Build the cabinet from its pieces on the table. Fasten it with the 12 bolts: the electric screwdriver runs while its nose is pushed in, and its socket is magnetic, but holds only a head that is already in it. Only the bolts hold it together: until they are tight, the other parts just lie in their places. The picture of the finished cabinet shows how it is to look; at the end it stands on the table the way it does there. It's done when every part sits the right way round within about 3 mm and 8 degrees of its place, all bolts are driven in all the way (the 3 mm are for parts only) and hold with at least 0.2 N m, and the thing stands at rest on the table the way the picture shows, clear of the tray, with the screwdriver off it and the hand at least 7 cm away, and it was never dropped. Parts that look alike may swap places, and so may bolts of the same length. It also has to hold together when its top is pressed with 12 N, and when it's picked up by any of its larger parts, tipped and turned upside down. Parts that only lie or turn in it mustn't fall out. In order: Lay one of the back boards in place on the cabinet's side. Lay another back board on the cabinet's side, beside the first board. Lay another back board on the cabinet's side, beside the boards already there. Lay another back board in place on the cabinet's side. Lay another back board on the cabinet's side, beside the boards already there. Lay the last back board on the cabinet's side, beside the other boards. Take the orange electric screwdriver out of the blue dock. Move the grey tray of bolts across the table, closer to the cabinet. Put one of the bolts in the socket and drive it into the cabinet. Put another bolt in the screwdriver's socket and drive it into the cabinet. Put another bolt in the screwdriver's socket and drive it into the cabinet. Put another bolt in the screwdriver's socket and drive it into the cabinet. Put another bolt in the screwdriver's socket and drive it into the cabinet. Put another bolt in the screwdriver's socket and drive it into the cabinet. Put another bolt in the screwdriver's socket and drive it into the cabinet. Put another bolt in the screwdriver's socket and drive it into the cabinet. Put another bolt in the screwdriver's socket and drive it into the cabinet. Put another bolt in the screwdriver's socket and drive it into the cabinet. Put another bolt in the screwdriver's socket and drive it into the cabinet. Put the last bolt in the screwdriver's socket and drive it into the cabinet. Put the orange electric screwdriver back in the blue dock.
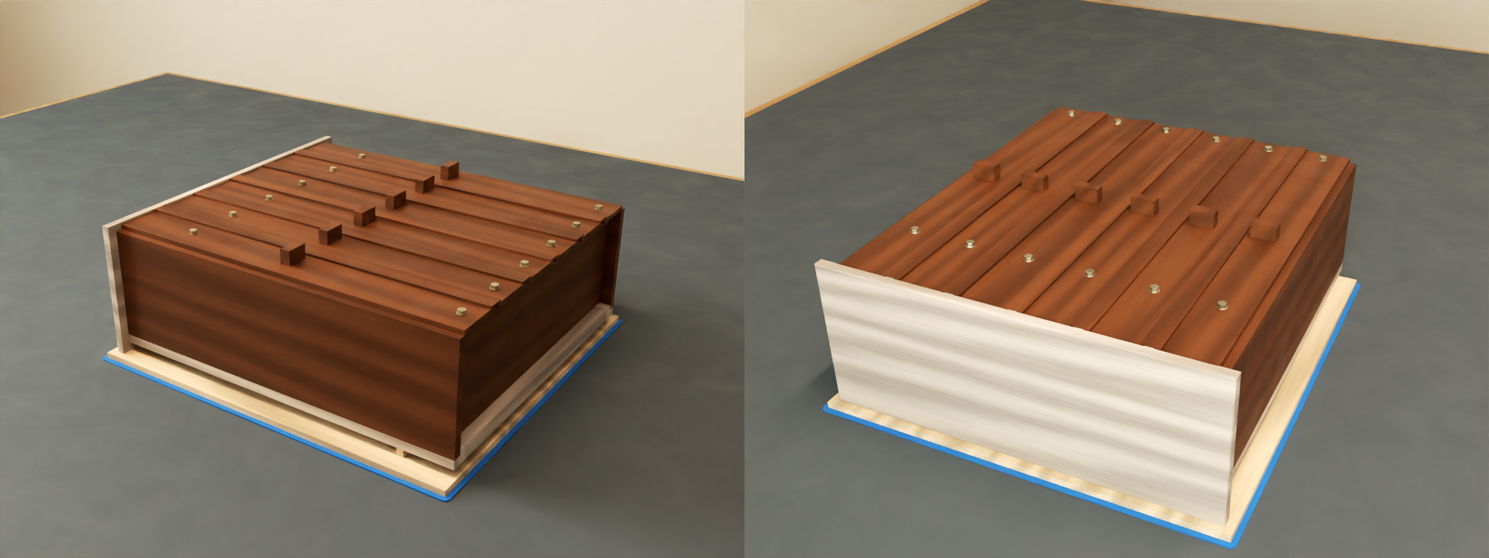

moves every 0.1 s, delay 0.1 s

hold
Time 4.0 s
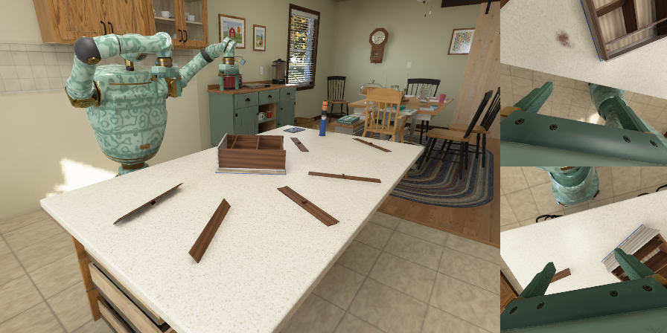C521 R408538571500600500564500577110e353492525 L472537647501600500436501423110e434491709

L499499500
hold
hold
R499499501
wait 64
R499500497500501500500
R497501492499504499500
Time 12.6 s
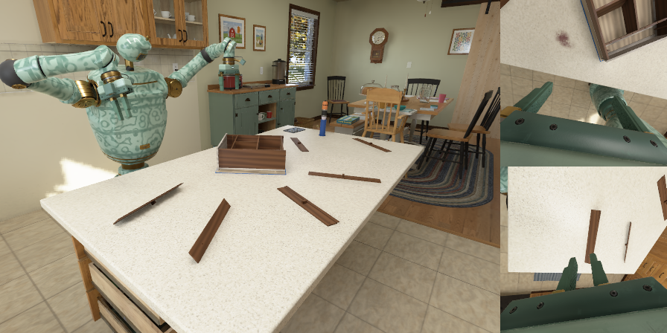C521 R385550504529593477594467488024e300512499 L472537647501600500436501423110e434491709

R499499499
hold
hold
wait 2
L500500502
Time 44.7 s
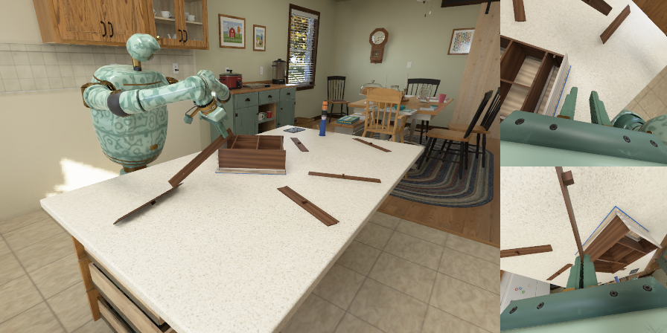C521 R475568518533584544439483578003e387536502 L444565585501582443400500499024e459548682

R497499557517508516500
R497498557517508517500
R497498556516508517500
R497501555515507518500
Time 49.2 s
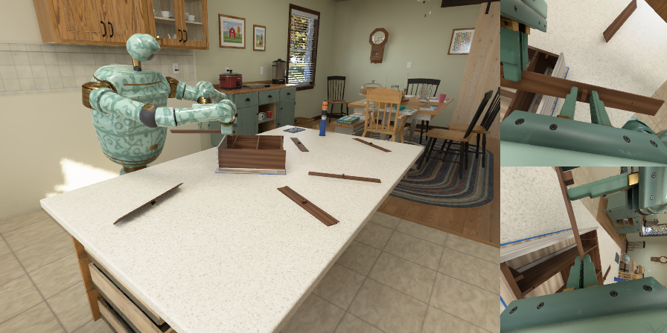C521 R474579577499557582499418557003e402551526 L444578577502582443400500498024e458557675

hold
hold
hold
hold
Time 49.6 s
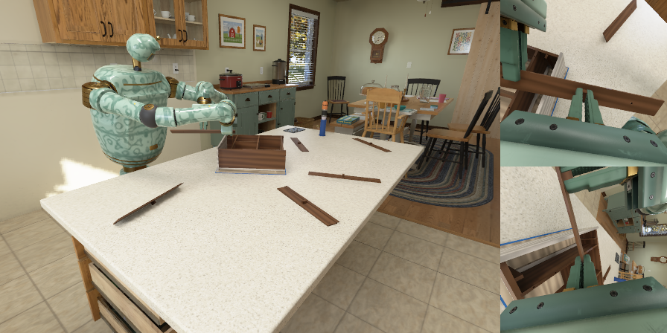C521 R474579577499557582499418557003e402551526 L444578577501582443400500498007e458557675

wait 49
R500500500500500500516
hold
hold
R499499500
hold
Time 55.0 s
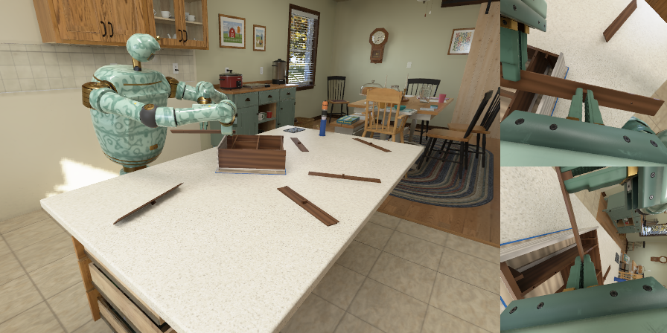C521 R474579577499557582499418557003e402551526 L444578577501582443400500498007e458557675

hold
hold
R499498498
R499495495
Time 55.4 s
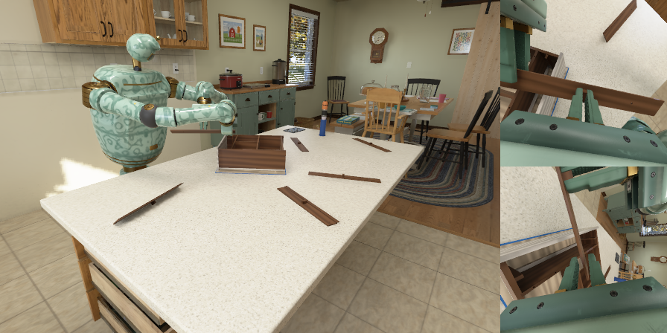C521 R474579576499557582499418557019e402551526 L444578577501582443400500498007e458557675

R500491488
R500487482
R496484477497500499500
R491482472494499496500
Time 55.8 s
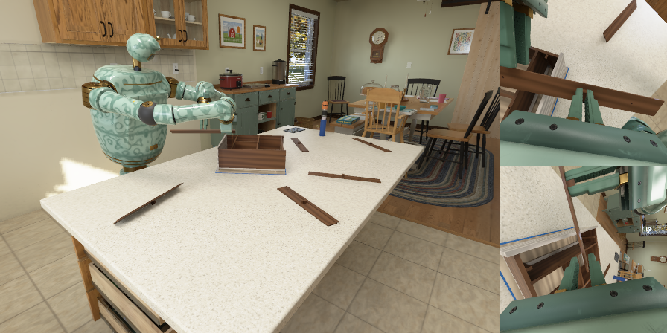C521 R473574569499558581499419558019e402547523 L444578577501582443400500498007e458557675

R483483468489498492500
R475484465483497489500
R469486463479495487500
R466486462477494487500
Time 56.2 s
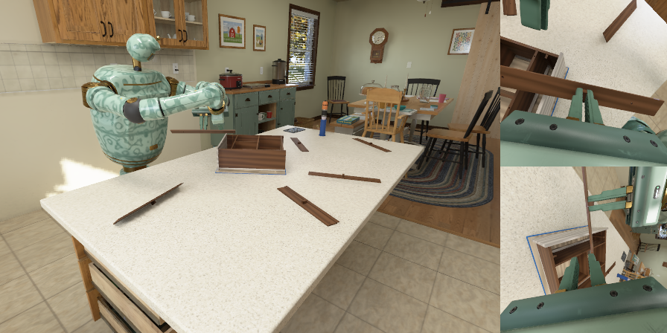C521 R464567554506575566485436575019e391542507 L444578577501582443400500498007e458557675

R465486460476494487500
R465485459476494487500
R465484459475493489500
R464484459474493490500
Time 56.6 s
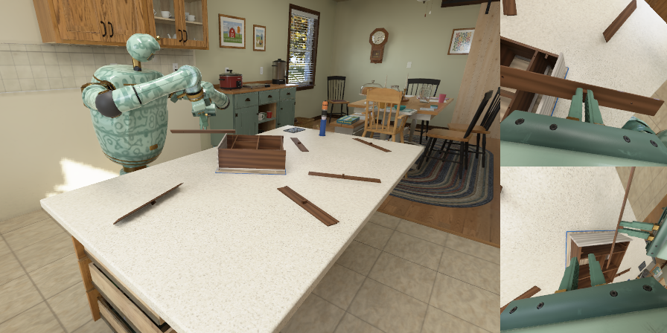C521 R449561537518592536469471590019e374533493 L444578577501582443400500498007e458557675

R464483460474493490500
R463482460474493491500
R465483462475493493500
R469484466477493494500
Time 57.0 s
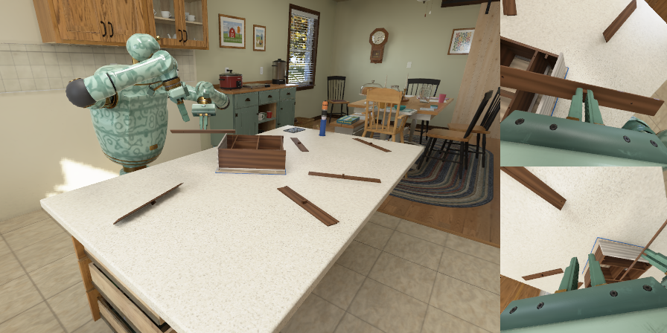C521 R433554520529596502458511590019e357524486 L444578577501582443400500498007e458557675

R477488475482495496500
R484492483487497498500
R492496491493498499500
hold
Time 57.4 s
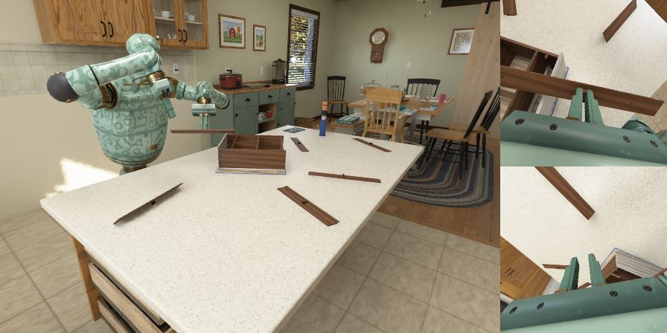C521 R426550512534593485454530584019e348521484 L444578577501582443400500498007e458557675

hold
L500499501
R499499500 L504499503501500500500
L510499506503500500500
L521500511506501500500
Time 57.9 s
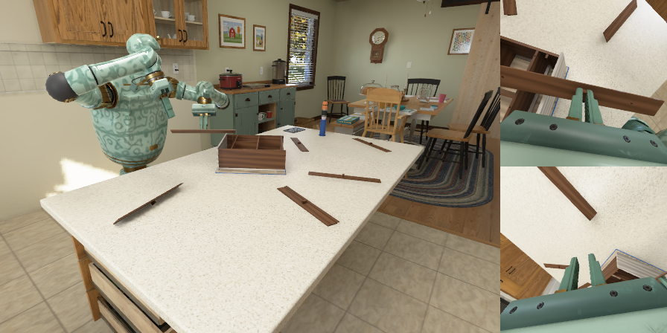C521 R426550512534593485454530583019e348521484 L445578578501583444400500498007e458556676

L531501515509502500500e502492504
L539502520511502500500
L544503525513502500500
L546502525513502500500
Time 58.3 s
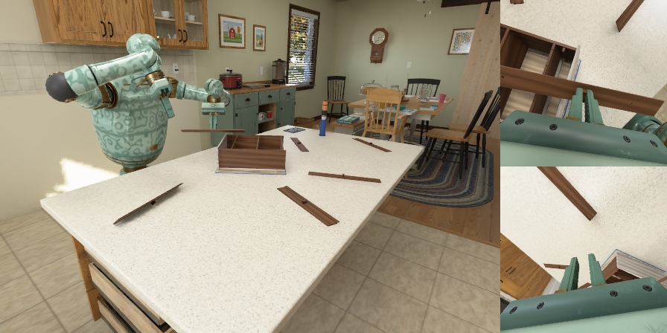C521 R426550512534593485454530583019e348521484 L460579585500590456400500501007e459551678

L546501524513502499500
L546501523513501499500
L545500522513501499500
L545500522514502499500
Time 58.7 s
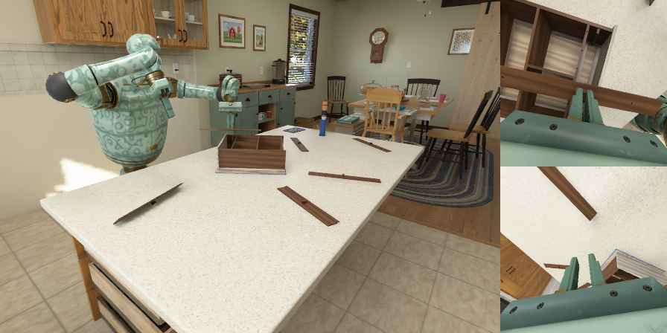C521 R426550512534593485454530583019e348521484 L480580595499597474400499503007e460545675

L546501523514502498500
L543503521512502498500
L538505519511502498500
L528508514508501498500
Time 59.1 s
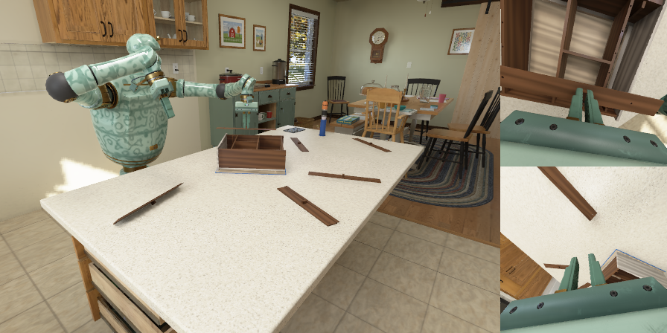C521 R426550512534593485454530583019e348521484 L499581604499600492400499507007e461540666

L517511509505500498500
L509511505503500499500
L503508501
L500504500
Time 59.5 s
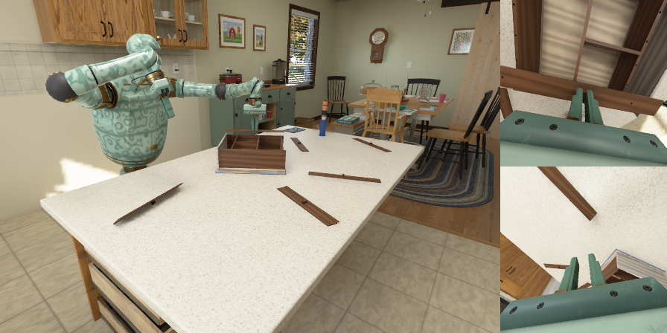C521 R426550512534593485454530583019e348521484 L506586607499600499400499508007e461541663

L499501500500500499500
hold
hold
hold
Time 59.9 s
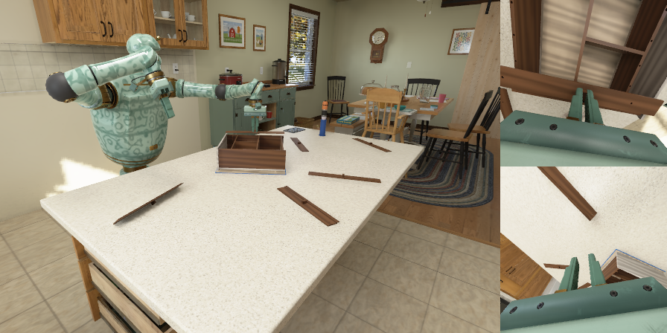C521 R426550512534593485454530583019e348521484 L506586607500600499400500508007e461542663

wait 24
L500501503
L500503507
L500505510
L500506511
L500507510
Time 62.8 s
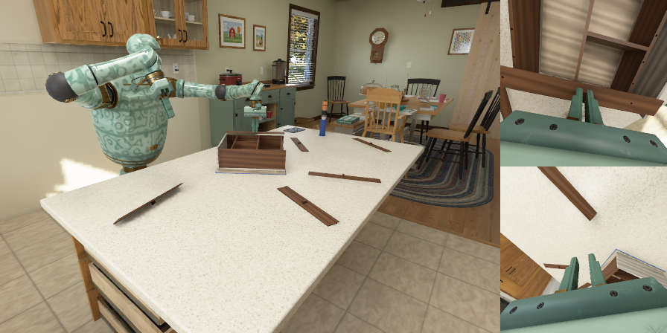C521 R426550512534593485454530583019e348521484 L506588610500600499400501508007e461543667

L500508506
L500507502
L499506501
L499504501
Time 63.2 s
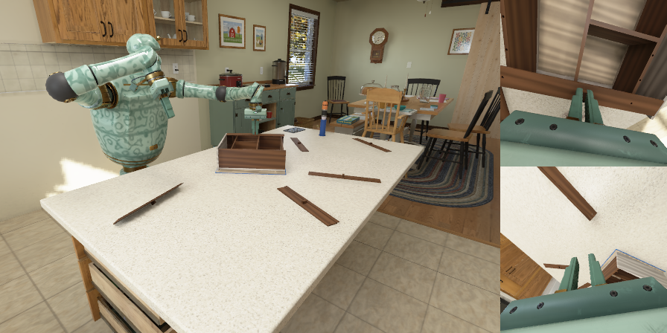C521 R426550512534593485454530583019e348521484 L507592612500600499400500508007e461545668

L498502501
hold
L498500500
hold
